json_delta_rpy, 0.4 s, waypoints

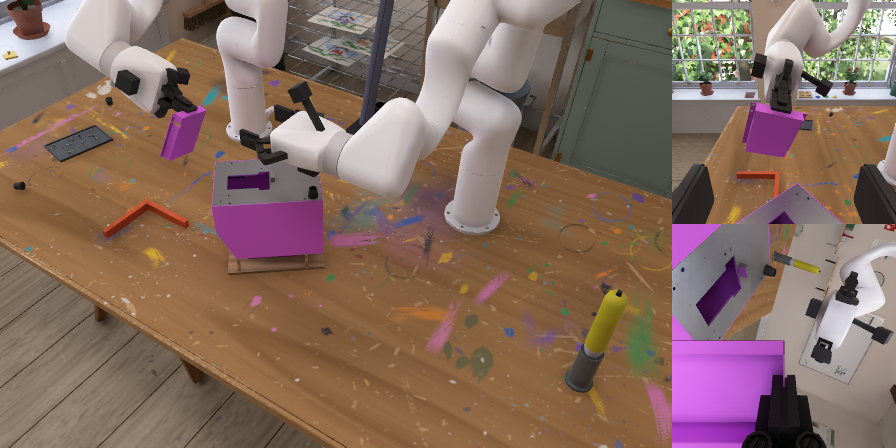R 432 -155 320, -1 96 -29, -29 28 92, 0. L 427 40 340, 0 -100 0, -100 0 0, 89. Camera 1132 649 928, -63 -41 -66, -55 84 1

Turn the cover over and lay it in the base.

{"right": {"position": {"x": -2.3, "y": 73.7, "z": 55.3}, "rotation": {"roll": 14.6, "pitch": 14.6, "yaw": -1.2}}, "left": {"position": {"x": -0.1, "y": 0.0, "z": -0.1}}}
